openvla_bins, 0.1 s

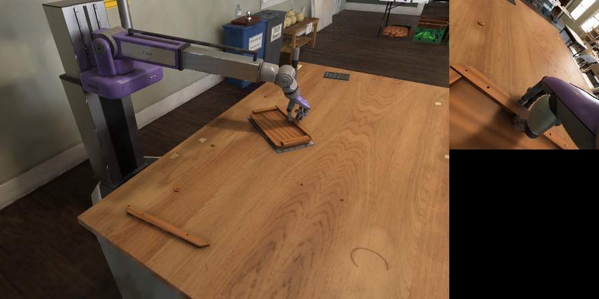R 311 -135 1319, -14 85 51, 93 -6 35, 22, tips 15 28 122, 24 64 123, 7 64 123, -8 29 65, -17 31 58. Base. Camera 698, -2 -82 -58

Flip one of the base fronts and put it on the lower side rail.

127 128 128 131 131 123 12 128 128 128 128 128 128 128 128 128 128 128 128 128 128 128 128 128 128
